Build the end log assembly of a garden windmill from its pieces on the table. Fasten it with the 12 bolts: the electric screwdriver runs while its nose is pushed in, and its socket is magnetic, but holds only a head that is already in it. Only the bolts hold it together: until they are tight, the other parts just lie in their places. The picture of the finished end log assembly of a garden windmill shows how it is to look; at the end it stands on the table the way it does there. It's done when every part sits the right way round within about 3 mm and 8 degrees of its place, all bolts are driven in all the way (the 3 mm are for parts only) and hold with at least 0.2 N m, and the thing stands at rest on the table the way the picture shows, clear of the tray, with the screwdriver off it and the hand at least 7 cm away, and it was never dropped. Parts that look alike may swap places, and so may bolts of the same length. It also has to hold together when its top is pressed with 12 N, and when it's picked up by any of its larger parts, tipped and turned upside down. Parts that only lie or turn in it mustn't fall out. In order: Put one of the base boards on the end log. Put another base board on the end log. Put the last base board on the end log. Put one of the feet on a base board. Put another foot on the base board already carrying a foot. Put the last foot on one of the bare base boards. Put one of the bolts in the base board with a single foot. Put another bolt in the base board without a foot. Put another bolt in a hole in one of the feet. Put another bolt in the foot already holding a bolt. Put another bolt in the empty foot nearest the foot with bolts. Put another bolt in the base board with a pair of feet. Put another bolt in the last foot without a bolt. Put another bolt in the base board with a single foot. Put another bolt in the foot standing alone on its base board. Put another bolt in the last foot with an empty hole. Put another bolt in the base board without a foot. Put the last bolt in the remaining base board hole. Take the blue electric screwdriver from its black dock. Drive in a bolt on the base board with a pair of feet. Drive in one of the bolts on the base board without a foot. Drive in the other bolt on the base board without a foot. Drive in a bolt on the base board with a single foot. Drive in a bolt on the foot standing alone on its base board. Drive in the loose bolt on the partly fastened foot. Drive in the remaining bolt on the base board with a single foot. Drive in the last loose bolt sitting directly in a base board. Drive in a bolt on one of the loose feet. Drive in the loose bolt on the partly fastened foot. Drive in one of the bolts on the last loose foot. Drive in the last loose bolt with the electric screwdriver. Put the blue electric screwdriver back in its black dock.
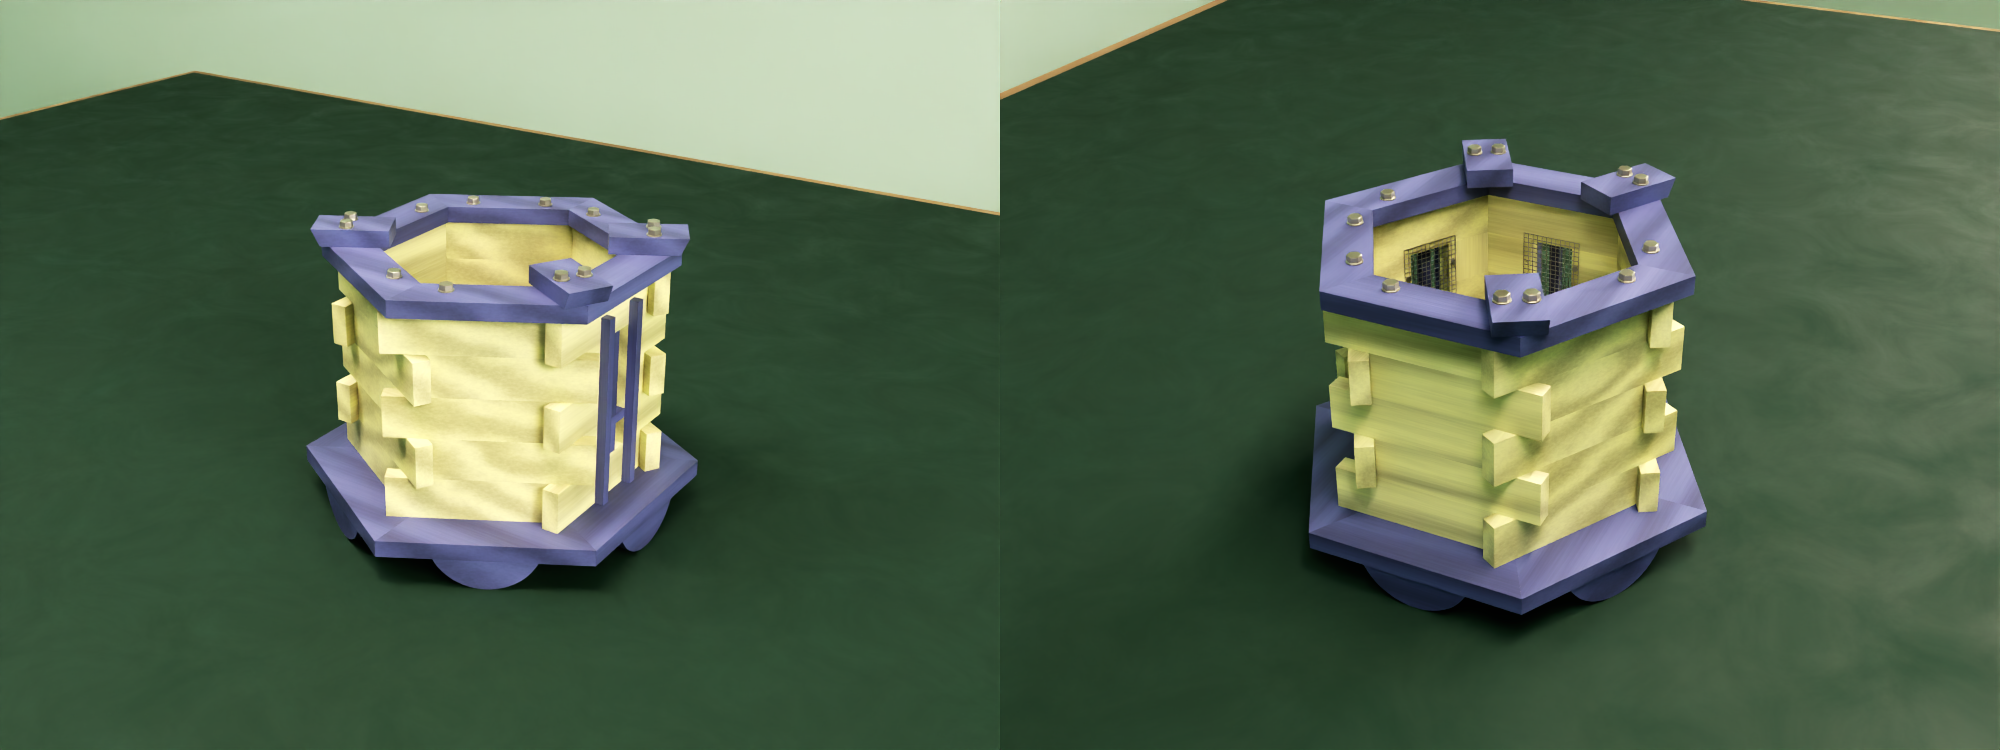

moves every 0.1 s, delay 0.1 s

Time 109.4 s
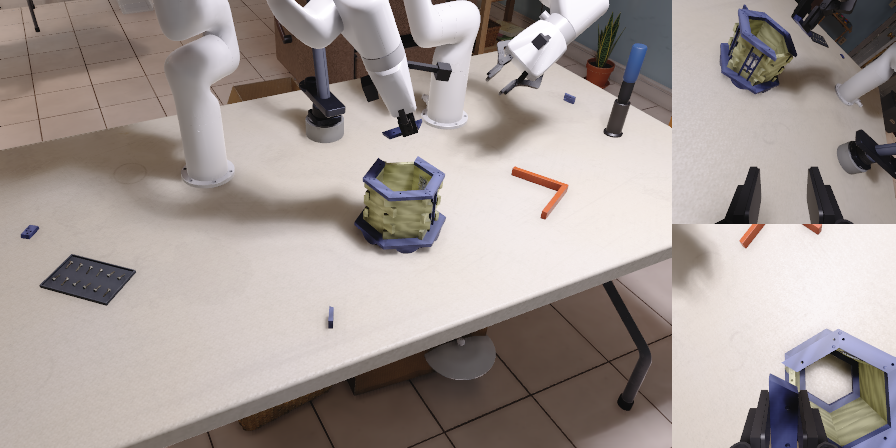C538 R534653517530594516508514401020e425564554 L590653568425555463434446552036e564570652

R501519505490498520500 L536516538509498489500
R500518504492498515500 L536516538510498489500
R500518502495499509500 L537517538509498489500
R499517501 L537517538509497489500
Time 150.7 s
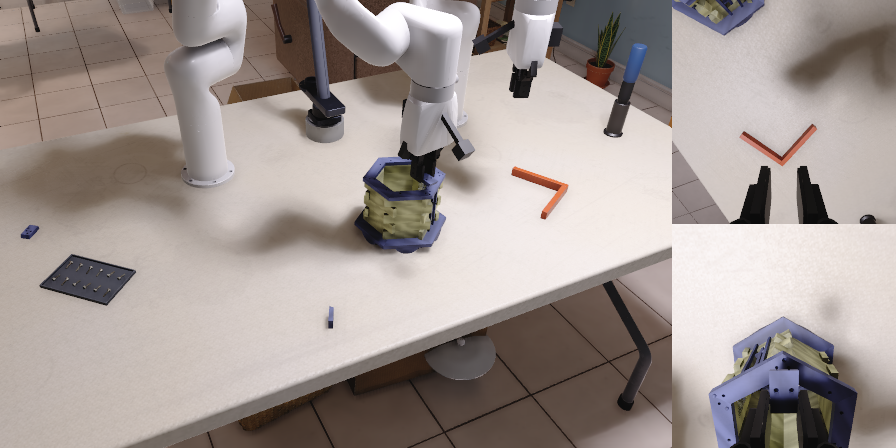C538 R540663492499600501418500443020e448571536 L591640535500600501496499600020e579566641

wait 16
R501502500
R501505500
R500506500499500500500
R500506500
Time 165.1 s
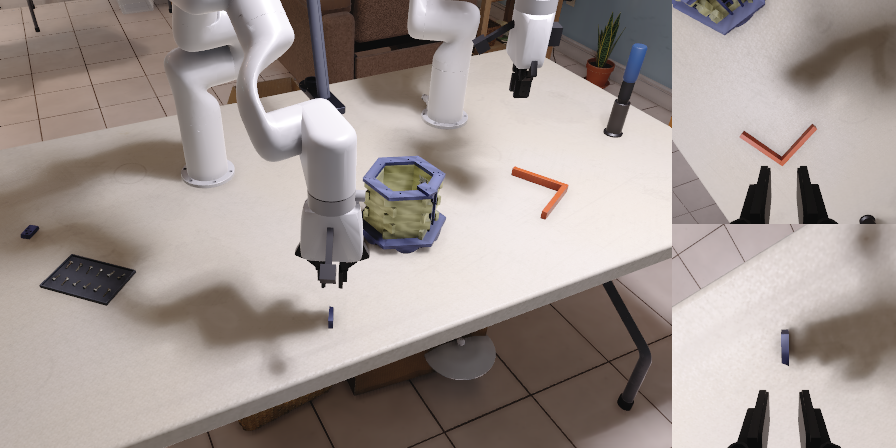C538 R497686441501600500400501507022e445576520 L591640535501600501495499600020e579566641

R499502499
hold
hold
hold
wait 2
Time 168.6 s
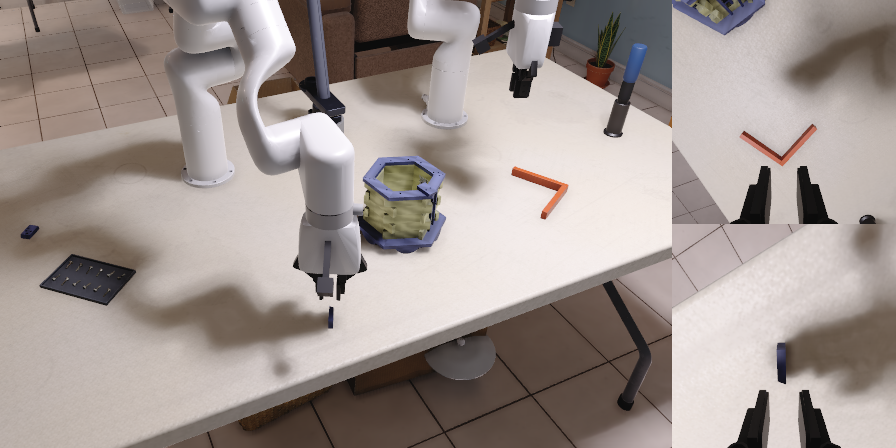C538 R497691440500600500400500505022e447578518 L591640535500600501495499600020e579566641

R501519500
R501520501
R502514500
R501508500
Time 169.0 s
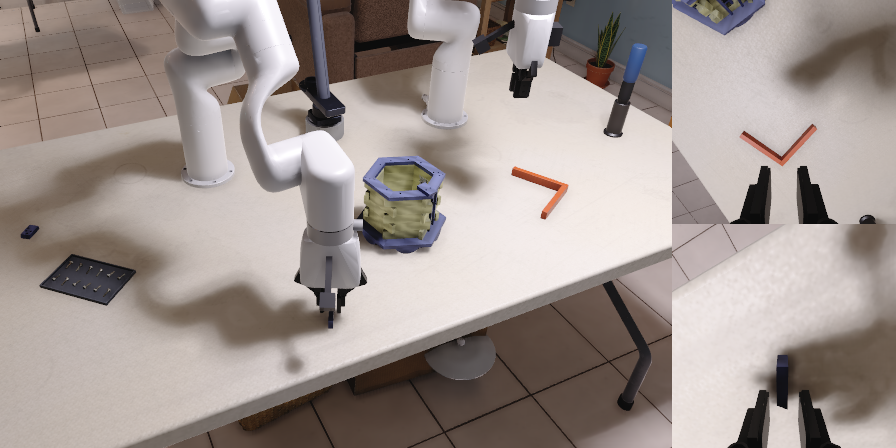C538 R497699440500600500400500504022e449580515 L591640535500600501495499600020e579566641

R500505500
R500504500
R500503500
hold
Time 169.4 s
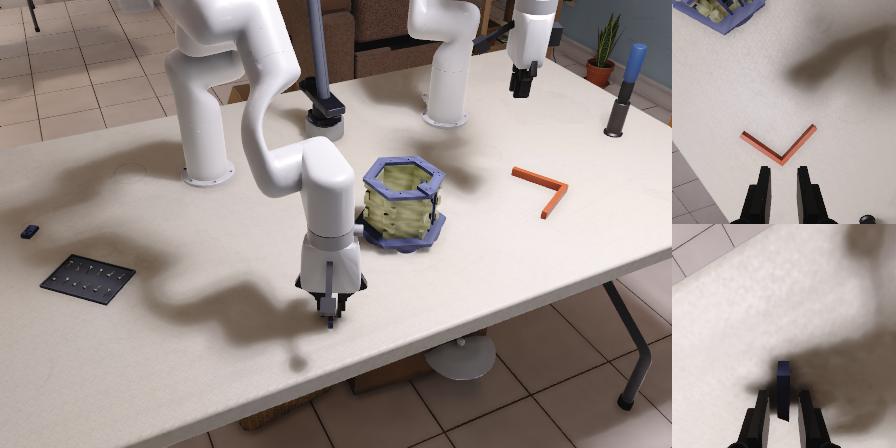C538 R497701440500600500400500504022e450581514 L591640535500600501495499600020e579566641

hold
R500500500500500500478
hold
hold
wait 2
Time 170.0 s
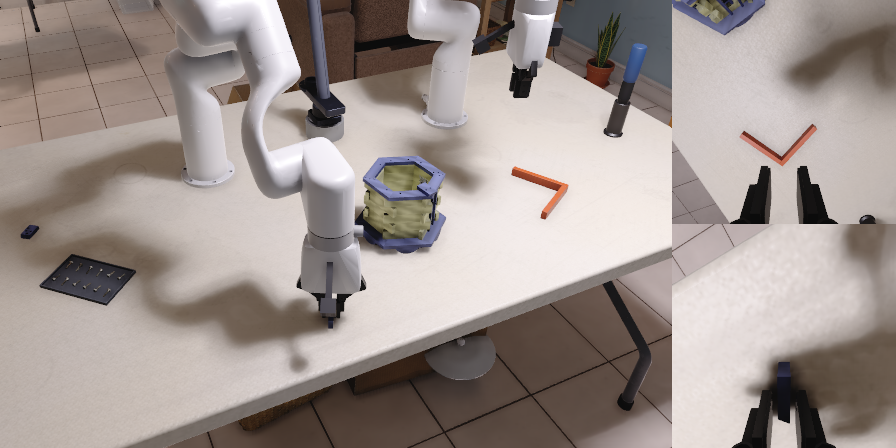C538 R497701440500600500400500504013e450582514 L591640535500600501495499600020e579566641

hold
hold
hold
hold
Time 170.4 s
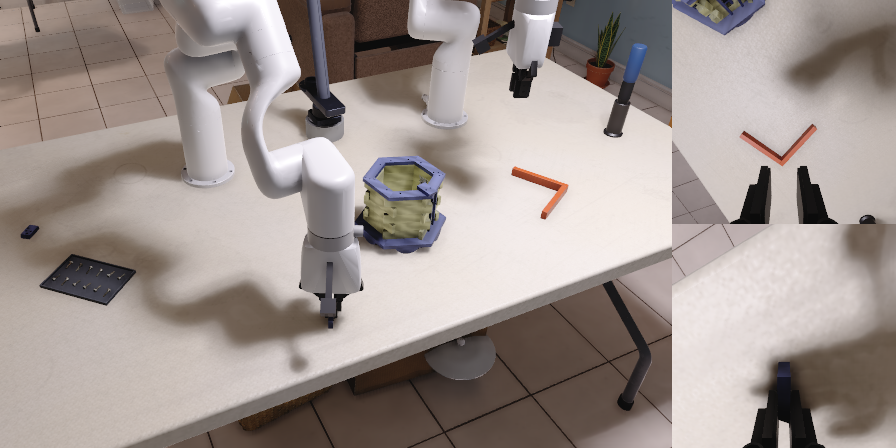C538 R497701440500600500400500504008e450582514 L591640535500600501495499600020e579566641

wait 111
R500498500 L498499499500500500504
R500488500 L490496496
R501477500501501500500 L479491492500501500500
R504470504504504501500 L468487487500503500500
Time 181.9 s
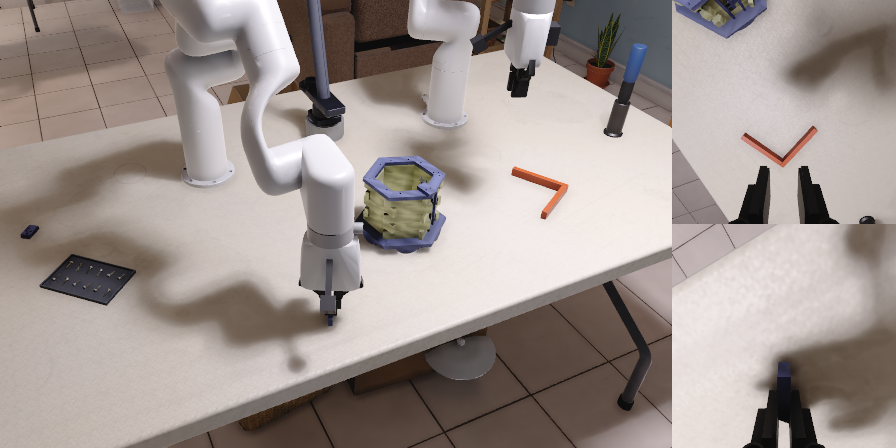C538 R497698440501600500400501504008e449581514 L588639534500600501495499600024e579566641

R507472512509508503500 L461484484500503500500
R512472522514514505500 L456482483500503500500
R516472528518518506500 L457481484500502500504
R518472531521519506500 L455481484500503500500
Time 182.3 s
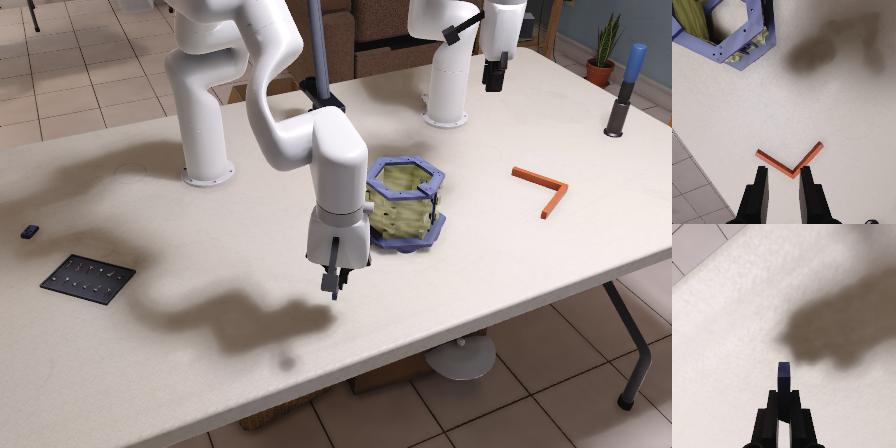C538 R501687446497599513402495518008e448579517 L573633528501600500499500600025e578565636

R518474531521519507500 L455481485501503500500
R519473532521520507500 L454480485500503501500
R521472534522520507500 L455479484500503501500
R519472532522519507500 L457481484500503500500
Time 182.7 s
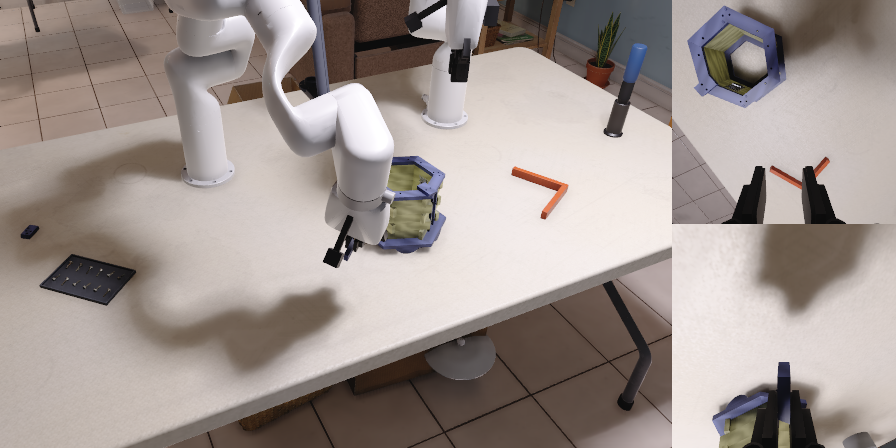C538 R508675459496591541411478541008e451582515 L554624522500600500503500600028e575564627

R518472532522519507500 L455481482500503500504
R518471532521518508500 L457481483500503500500
R518471532521517510500 L463482484
R519472533521515513500 L469487487500502500500
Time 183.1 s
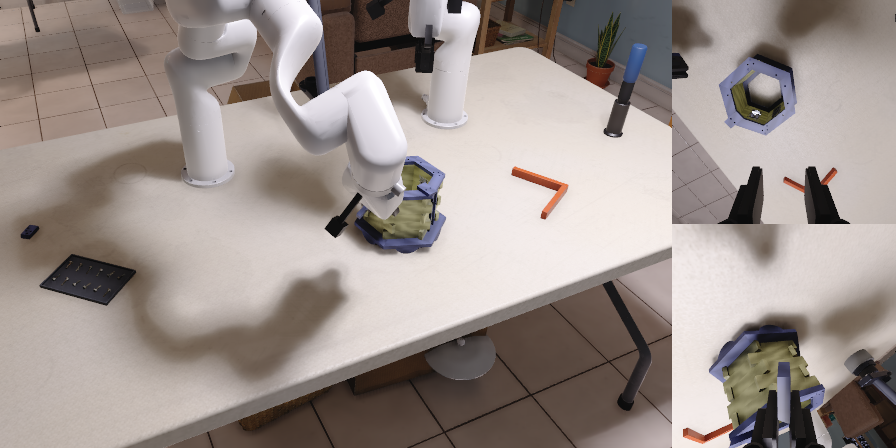C538 R516663472501576565427456553008e453585511 L537617514501600501507499600032e570564616

R518472532522513515500 L477490490
R518472532522510515500 L489496494
R517471531522509516500
R519470531522509517500
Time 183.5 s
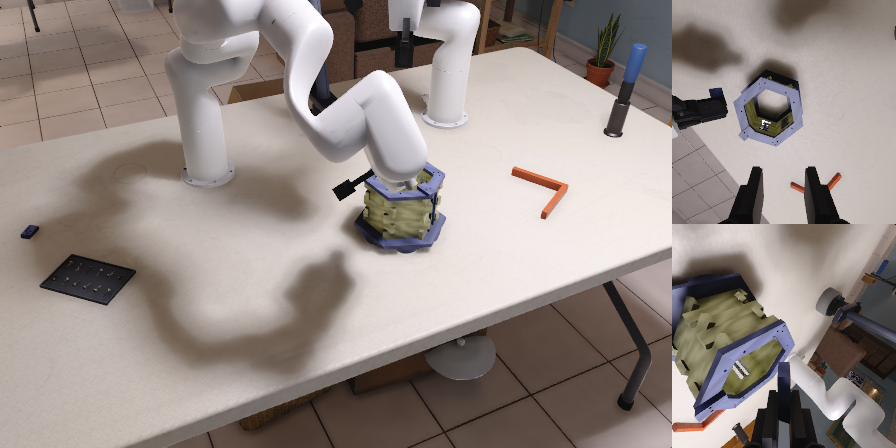C538 R523651485501555584448429547008e456590508 L528613511501600500509500600032e566565609

R520471531522509519500
R520472531523508518500
R520472531523508517500
R518473529522508517500 L500500500
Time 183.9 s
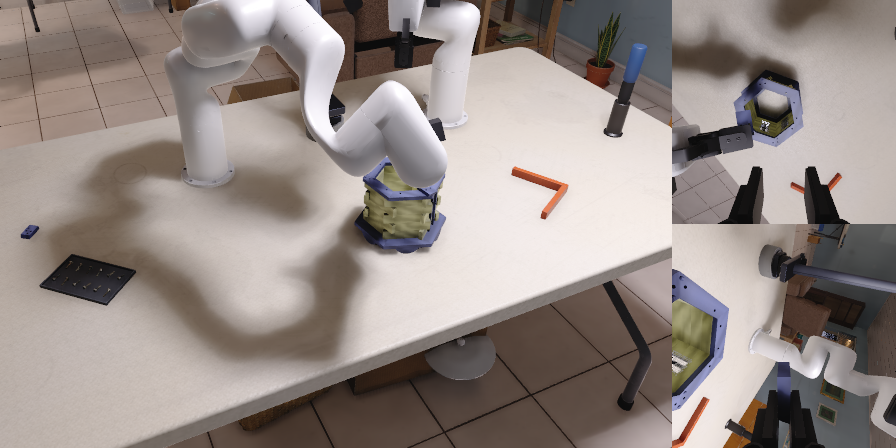C538 R531639498501528596474407527008e459595505 L529613511501600500509500600032e566565609

R517473527520508517500
R514478521516506513500
R510486515512505509500
R505493508507503505500
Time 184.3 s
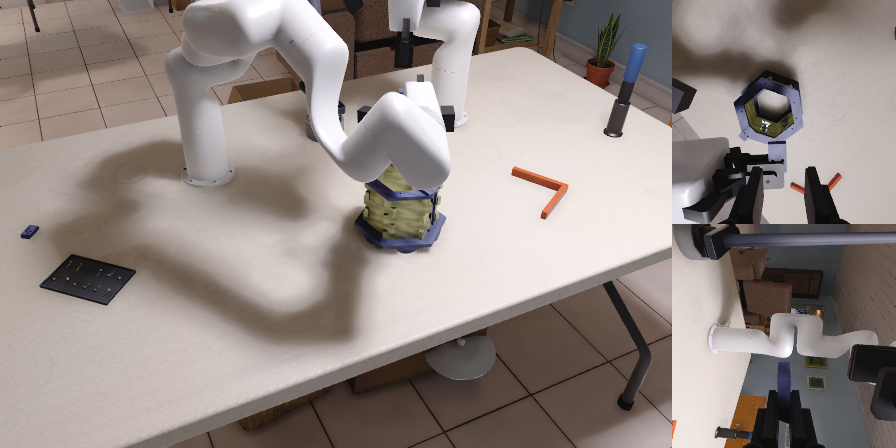C538 R537629508507504600496400505008e459594507 L529613511501600500509500600032e566565609

hold
hold
hold
hold
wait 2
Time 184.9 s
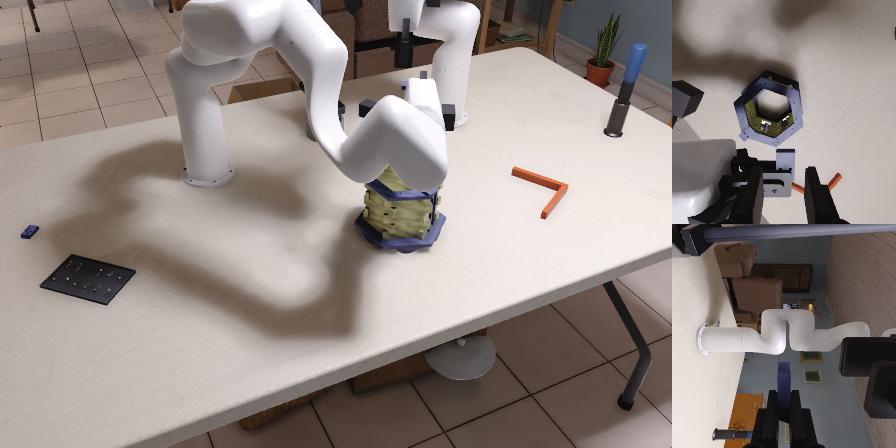C538 R538628509509501600499400501008e459592508 L529613511501600500509500600032e566565609

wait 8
L500502500
L500510500
L501519501
L500522501
L500519501
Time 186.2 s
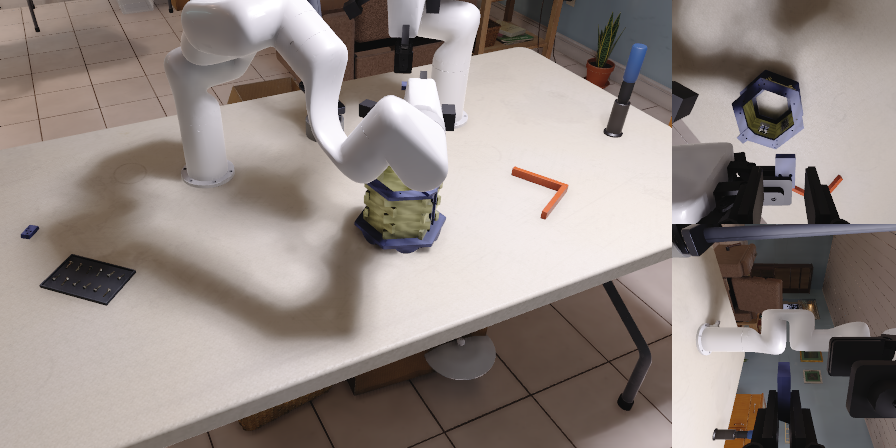C538 R538628509509501600499400501008e459592508 L529617511501600501509499600032e567565610

L499514500
L500510500
L500506500
L500505500
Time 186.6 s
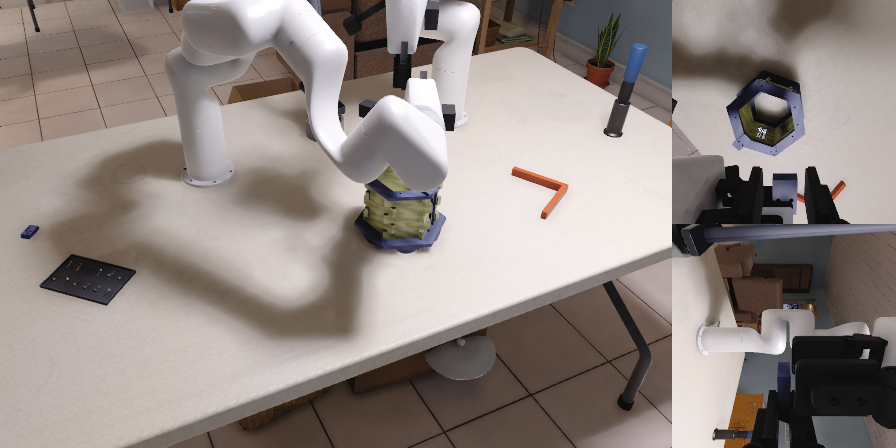C538 R538628509509501600499400501008e459592508 L528623511501600501509499600032e567565610

L500502500
hold
hold
L500500500500501500480
hold
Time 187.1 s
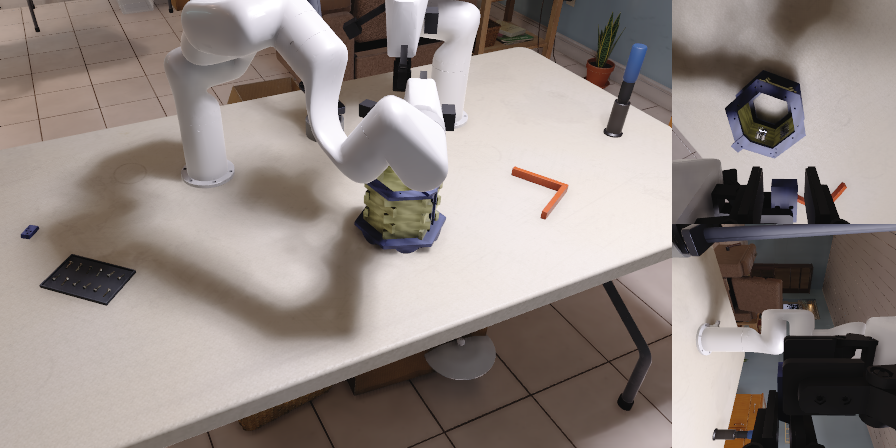C538 R538628509509501600499400501008e459593508 L528625511501600500509499600032e567565611

hold
hold
hold
hold
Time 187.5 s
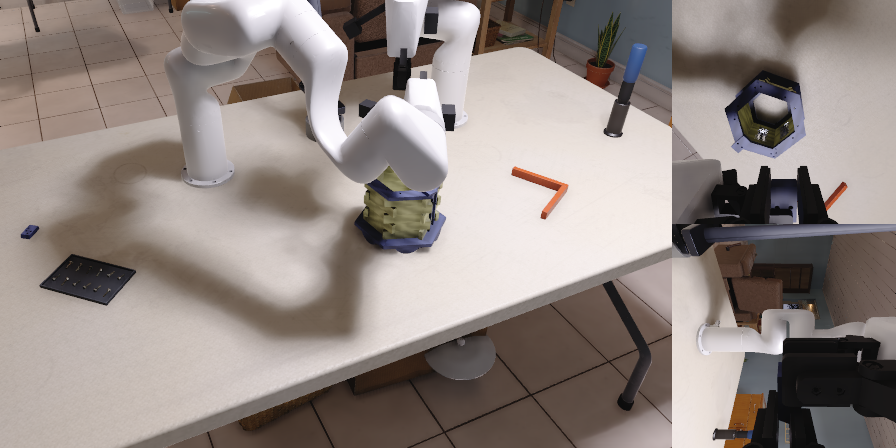C538 R538628509509501600499400501008e459593508 L528625511501600501510499600020e567565611

hold
hold
hold
L500500500500500500490
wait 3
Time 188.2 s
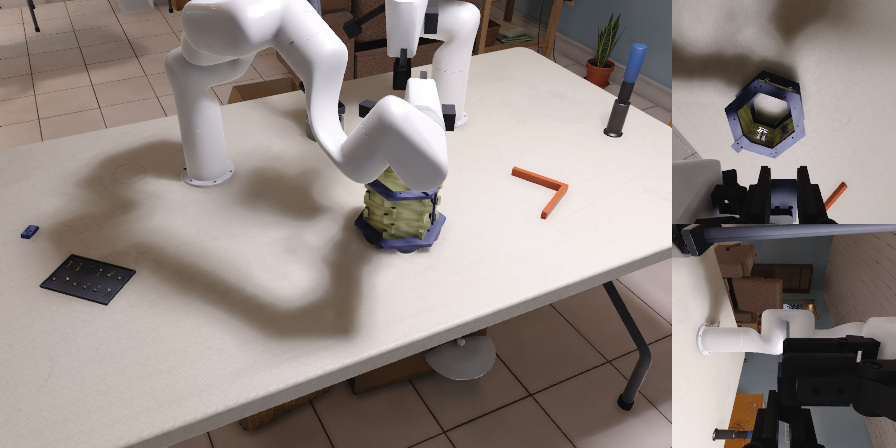C538 R538628509509501600499400501008e459593508 L528625511501600501510499600019e567565611

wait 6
R500500500500500500515
R500500500500500500512
hold
hold
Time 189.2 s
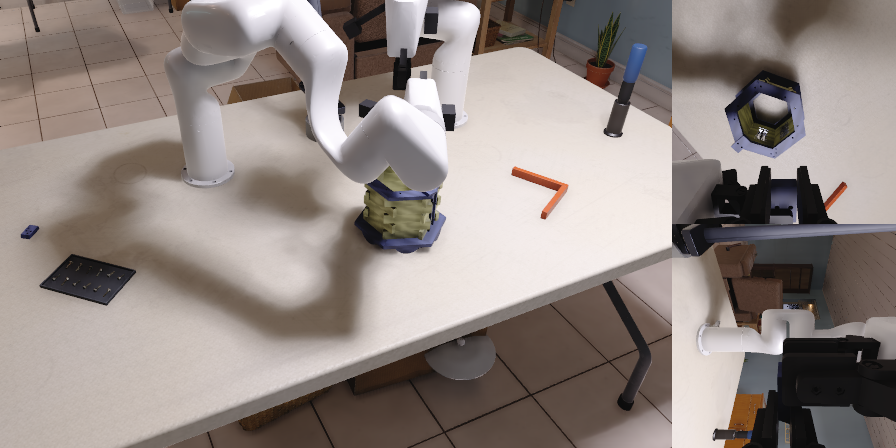C538 R538628509509501600499400501012e459593508 L528625511501600501510499600019e567565611

hold
hold
R500500496
R499500489
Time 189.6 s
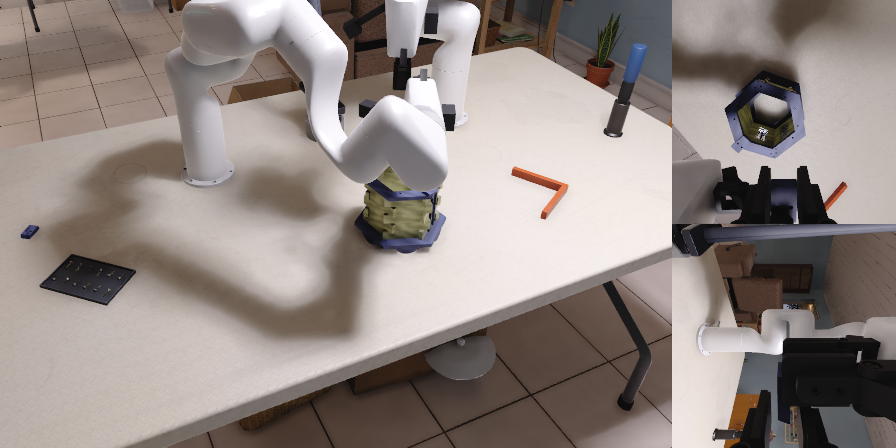C538 R538628509509501600499400501020e459593508 L528625511501600501510499600019e567565611

R497500481
R497500476
R498500476
R498500480
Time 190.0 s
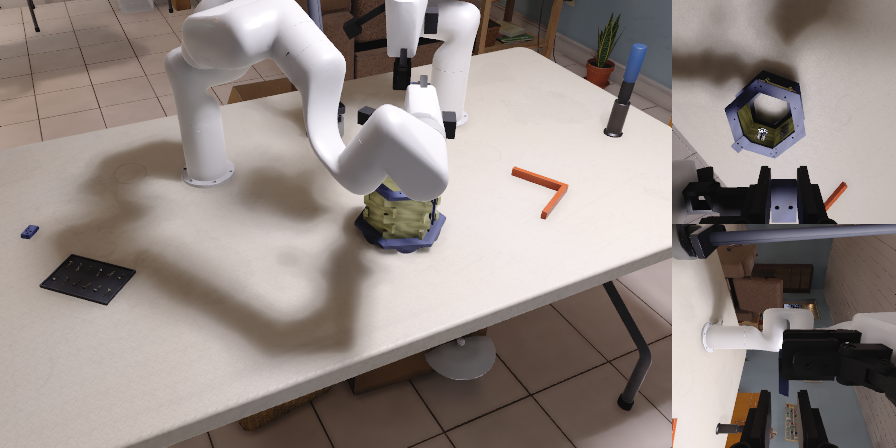C538 R537628501509501600499400501020e459597504 L528625511501600500510499600019e567565611

R499500487
hold
R500500499
hold
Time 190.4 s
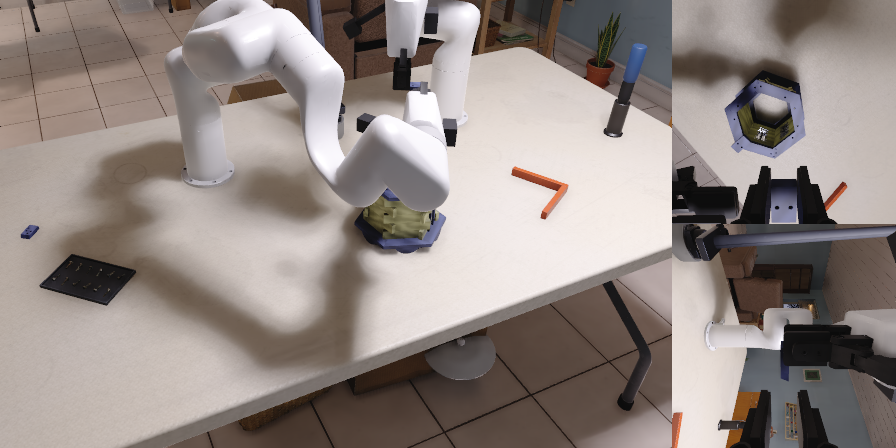C538 R537628497509501600499400501020e460602500 L528625511501600501510499600019e567565611

hold
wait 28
R499500500
R490503500498499498500
R477507500495498496505
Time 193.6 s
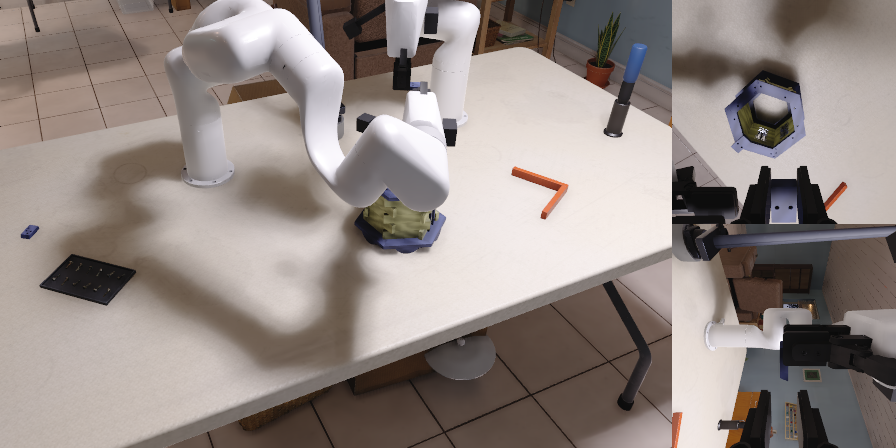C538 R536628496509501600499400501020e460602500 L528625511501600501510499600019e567565611

R464510500492498494500
R456512501489496492503
R452514500488495491500 L504507498500498500500
R449515500487495490500 L509516496500497500500
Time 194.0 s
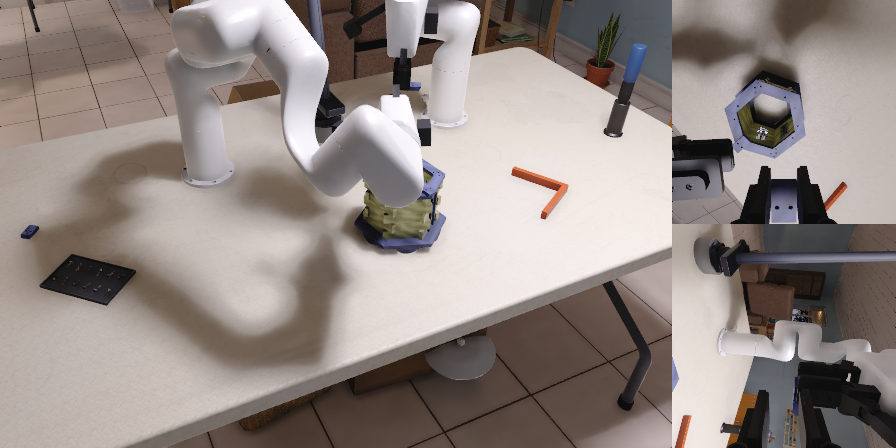C538 R524632497506510599491401510025e455594504 L529625511501600501510499600019e567565611

R449516499487495490500 L515528494500496500500
R450514500487494490500 L517533493500495500500
R448516501487494490500 L519538491500494501500
R447516501487495491500 L518539489500494501500
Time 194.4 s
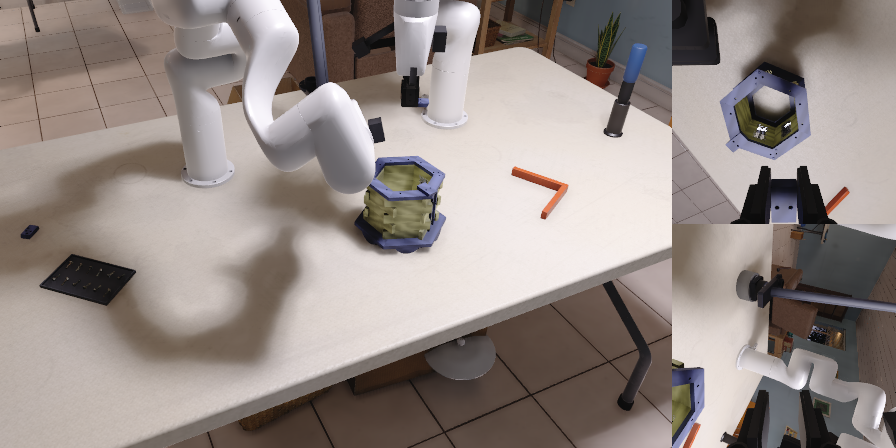C538 R503638497502526597475407525023e447583511 L534634509501600501504499600019e567565610

R448517503487495491505 L519540489500494501500
R449518502487495491503 L519539490500494501500
R449518502487495490500 L516533491499495501500
R449517501487495490500 L512529494499496500500
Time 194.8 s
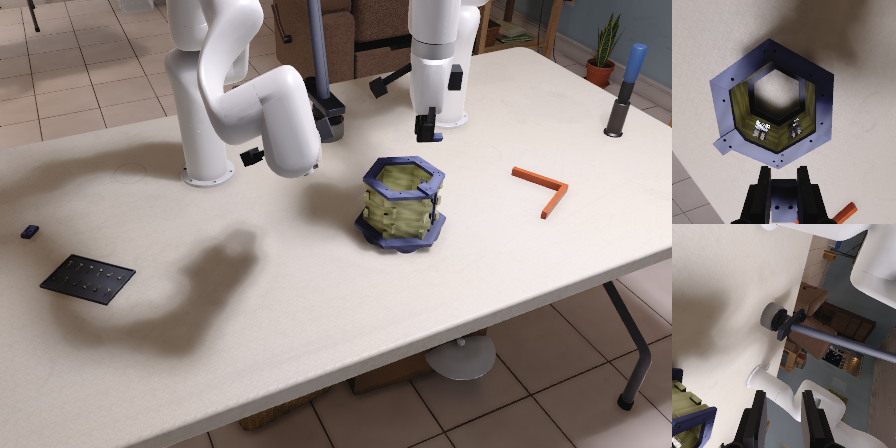C538 R481645497501542591461417539028e438573521 L541651505500600502495498600019e567566605

R450515501487495491500 L506522497
R449515500487495491500 L503520500
R448514500487495491500 L501512501
R449515500488495491504
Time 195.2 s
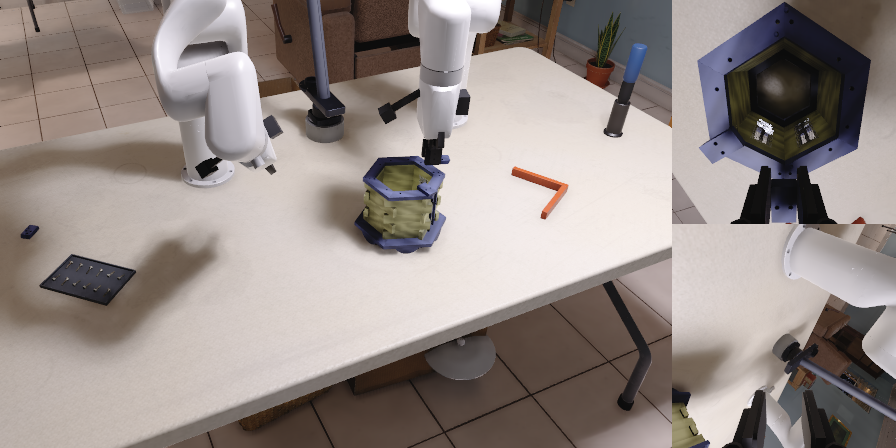C538 R460652498503557582447431549025e430567532 L545661503499600501492499600019e567567602

R450515500487494492500
R451516500488493493500
R452515500488491494500
R449515501488491494500
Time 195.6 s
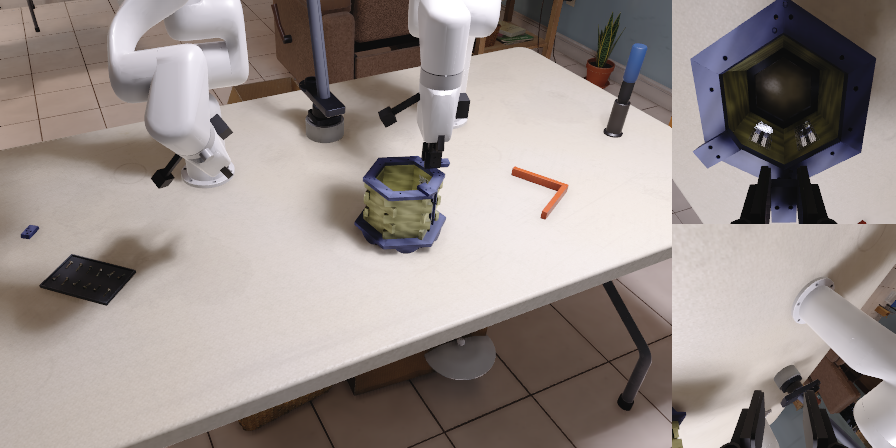C538 R439658497505569572435447555029e423564543 L545662503499600501492499600019e567567602

R450515500488490495500
R448516499488490496500
R449516499488489497504
R449514498487489497500
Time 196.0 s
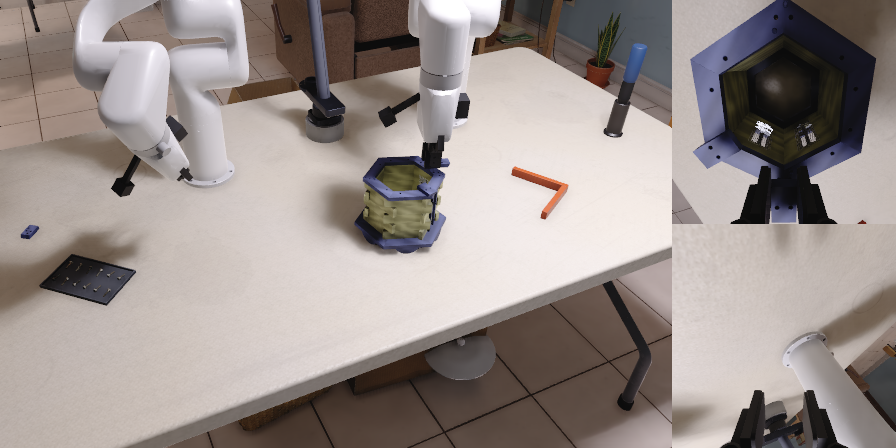C538 R418665497502580560424462553029e419564552 L545662503499600501492499600019e567567602

R450514499488488498500
R448514499488489498500
R447514500488489498500
R447514500487489497500
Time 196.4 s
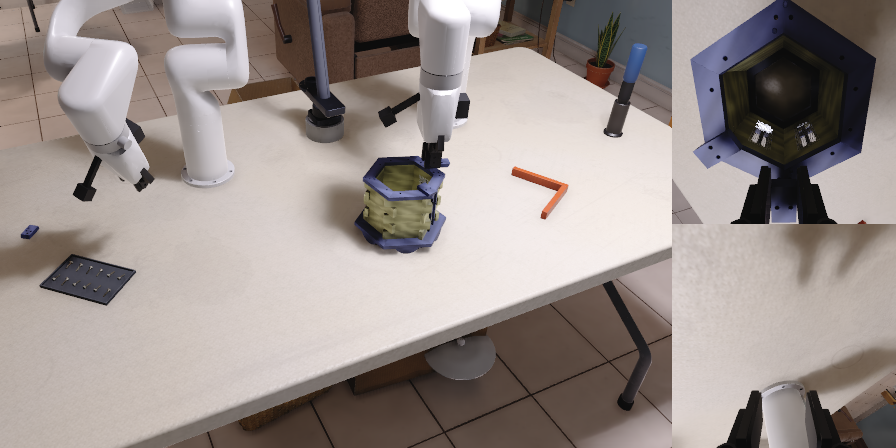C538 R397671497498589546415474545033e417564559 L545662503499600501492499600019e567567602

R449514500488489497500
R449514500488489497500
R450514499488489498500
R446516501487489498500
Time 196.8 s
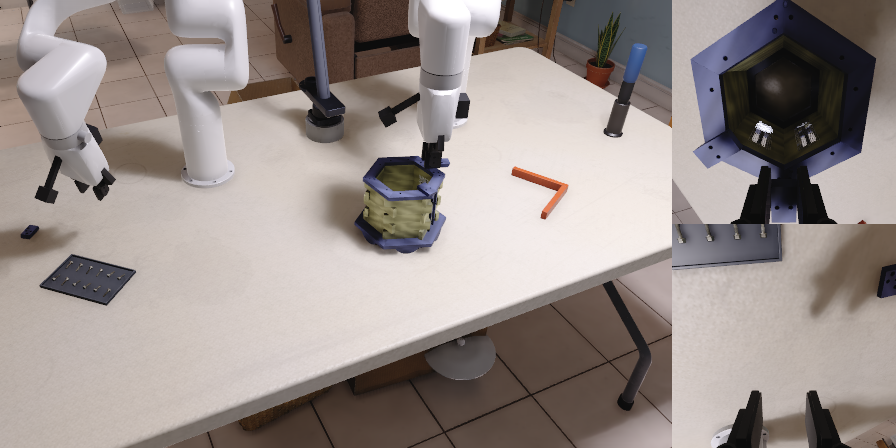C538 R376677497497595531407486534033e415565562 L545662503499600501492499600019e567567602

R448517500487489497500
R448516499487489497500
R450515499488490497500
R452513500489491498500
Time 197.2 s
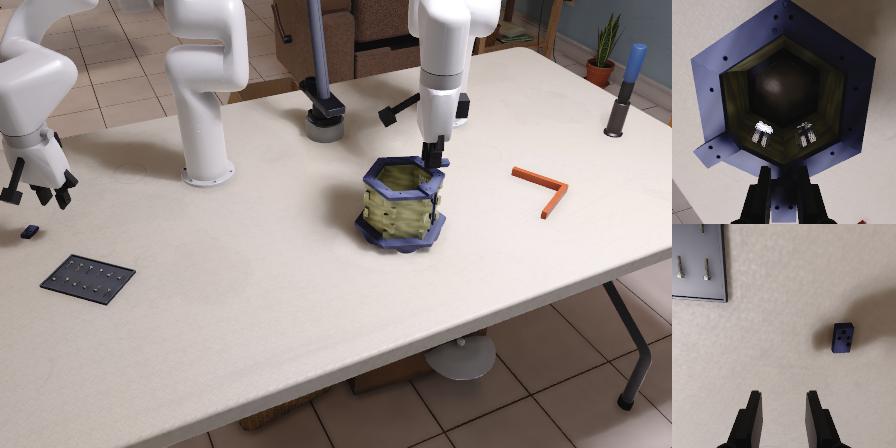C538 R355684497498599514402496521033e413564556 L545662503499600501492499600019e567567602

R461510499491492499500
R469508499493494500500
R482505498
hold
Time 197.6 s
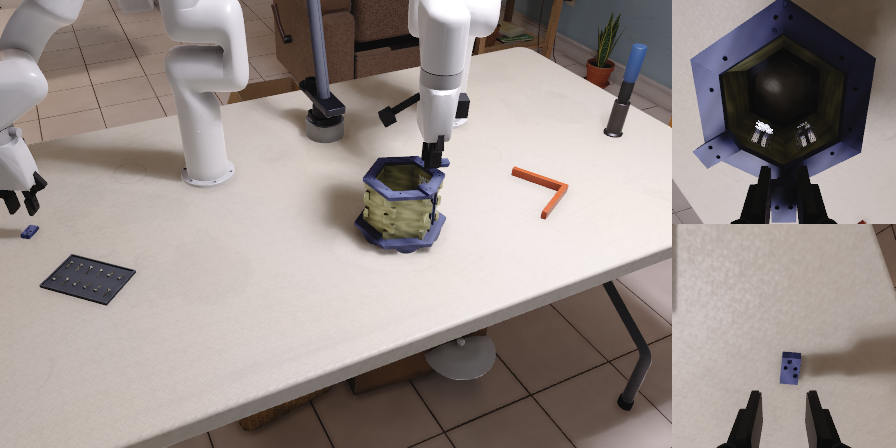C538 R339689497501600501400501509033e411566541 L545662503499600501492499600019e567567602

R499500498499500501500
hold
hold
hold
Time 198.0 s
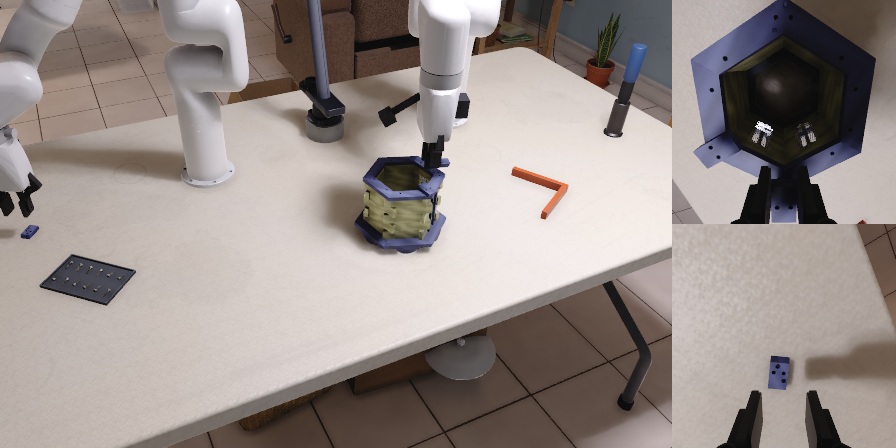C538 R337689497500600500400500509033e411566539 L545662503499600501492499600019e567567602

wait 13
L499502500
L499504500
L499506501
L500506501500500501500
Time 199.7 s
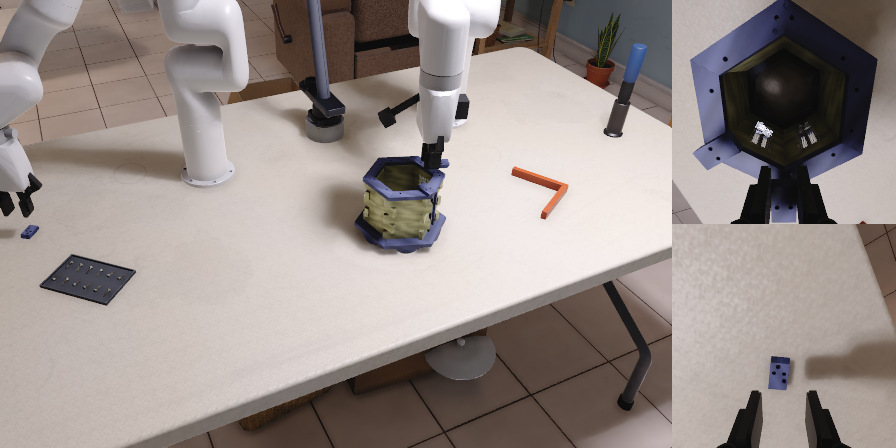C538 R337689496500600500400500509033e411566539 L545663503499600501492499600019e566567602

L501506500
L501506500
L501505500
L501505500
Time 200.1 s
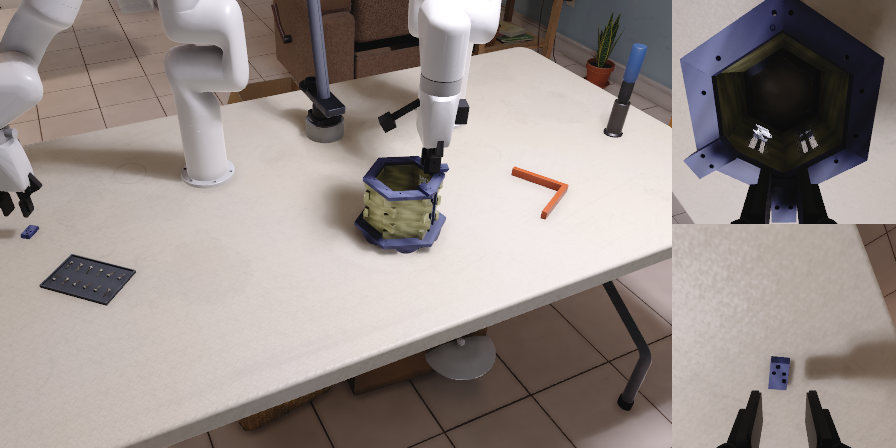C538 R337689496500600500400500509033e411566539 L545665503499600501492499600019e566567601

L501505500
L500504500
L500503500
L500503500
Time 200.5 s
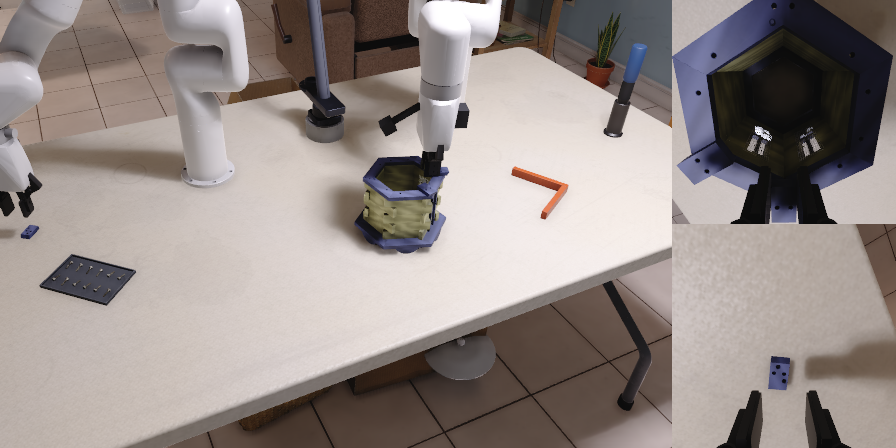C538 R337689496500600500400500509033e411566539 L545667503499600501492499600019e566567600

L500500500
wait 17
L499501500
hold
L498502501
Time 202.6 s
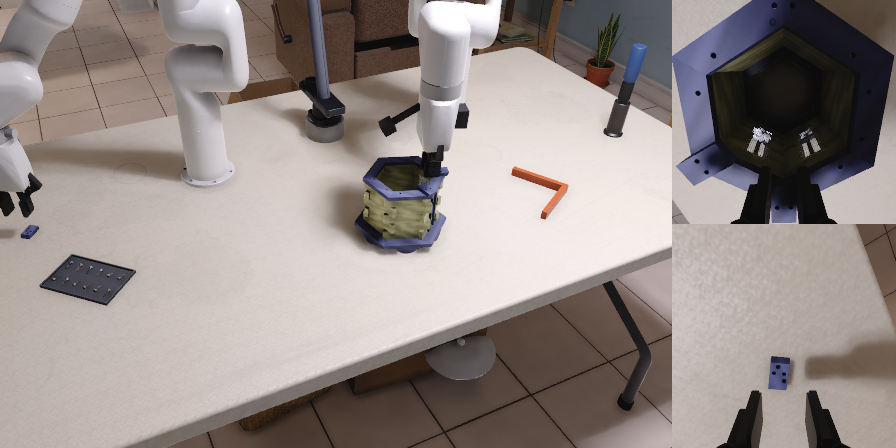C538 R337689496500600500400500509033e411566539 L545667503499600501492499600019e566567600

hold
hold
hold
L500501500
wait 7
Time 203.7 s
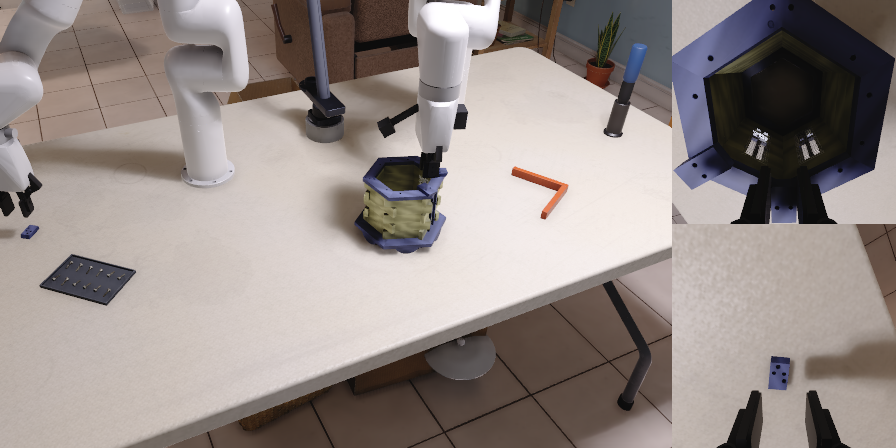C538 R337689496500600500400500509033e411566539 L544668504499600501492499600019e566568600

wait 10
L500501500500500500515
L500501500500500500508
hold
hold
hold
hold
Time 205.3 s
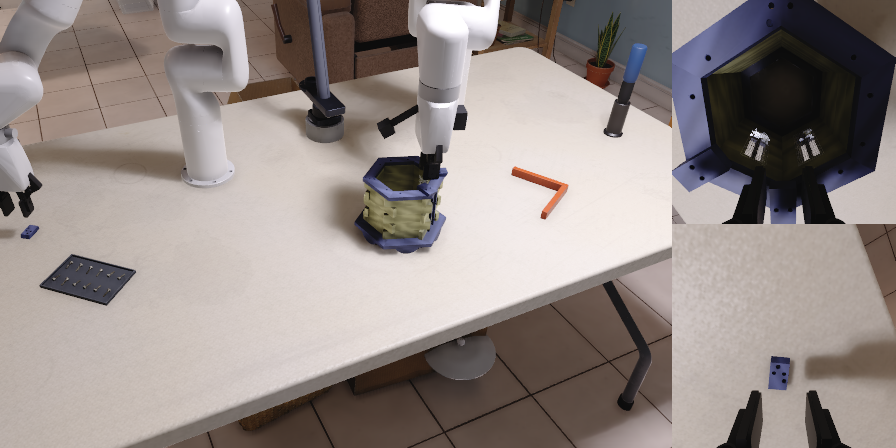C538 R337689496500600500400500509033e411566539 L544668504499600501492499600027e566568600

hold
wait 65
R500503497500502500500
R501512491500506500500
R501521488500508500500
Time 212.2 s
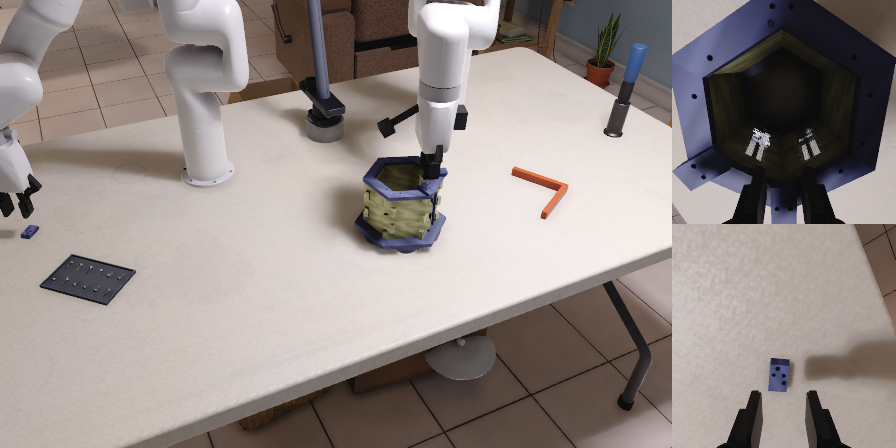C538 R337690496500600499401500511033e411566538 L544668504499600501492499600027e566568600

R501525490500507500500
R499522495500505500500
R501517498
R500510500
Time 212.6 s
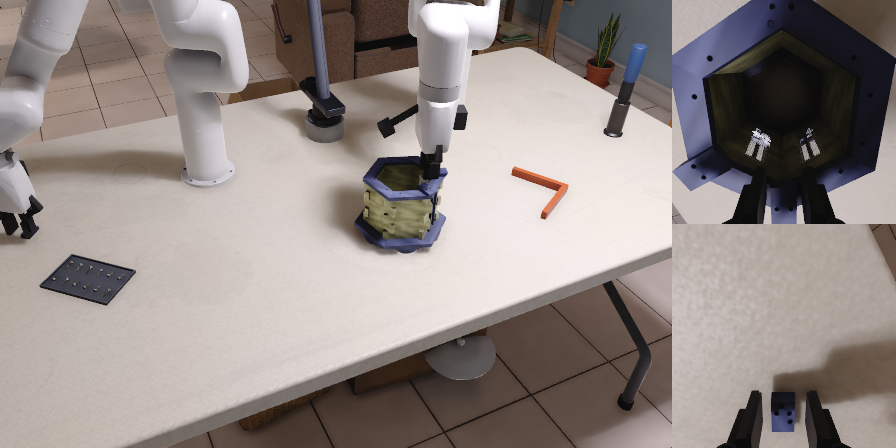C538 R337699492500600500402500520033e409570526 L544668504499600501492499600027e566568600

R500506500
R500504500
hold
hold
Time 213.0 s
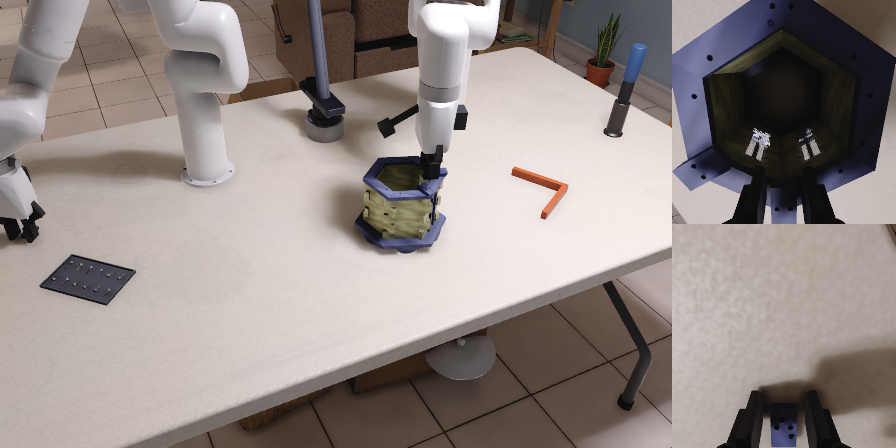C538 R337702492500600500402500520033e408571523 L544668504499600501492499600027e566568600

R501500499500500500479
hold
R500500500
hold
